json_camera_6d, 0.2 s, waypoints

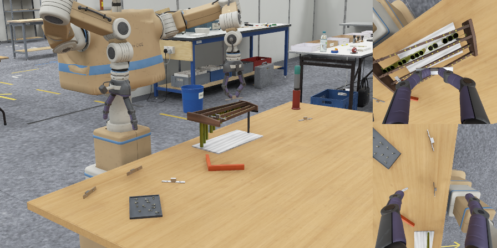R -227 -12 1630, -5 94 33, -76 -25 60, 126, tips 0 -74 146, 0 74 147. L 200 -125 2024, 4 96 27, 92 -14 36, 13, tips 0 14 145, 0 -15 146. Base. Camera 640, -3 -96 -27
{"right": {"position": [-0.227, -0.012, 1.630], "rotation": [-0.643, 0.220, -0.734, -0.764, -0.248, 0.595], "gripper": 0.126, "thumb": [0.000, -0.074, 0.146], "index": [0.000, 0.074, 0.147]}, "left": {"position": [0.200, -0.125, 2.024], "rotation": [-0.379, -0.240, 0.894, 0.925, -0.135, 0.356], "gripper": 0.013, "thumb": [0.000, 0.014, 0.145], "index": [0.000, -0.015, 0.146]}, "base": [0.000, 0.000, 0.000]}

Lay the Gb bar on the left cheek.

{"right": {"position": [-0.227, -0.011, 1.630], "rotation": [-0.643, 0.219, -0.734, -0.764, -0.248, 0.595], "gripper": 0.126, "thumb": [0.000, -0.074, 0.147], "index": [0.000, 0.074, 0.147]}, "left": {"position": [0.154, -0.117, 2.002], "rotation": [-0.051, -0.266, 0.963, 0.998, -0.039, 0.042], "gripper": 0.000, "thumb": [0.000, 0.004, 0.142], "index": [0.000, -0.002, 0.141]}, "base": [0.000, 0.000, 0.000]}
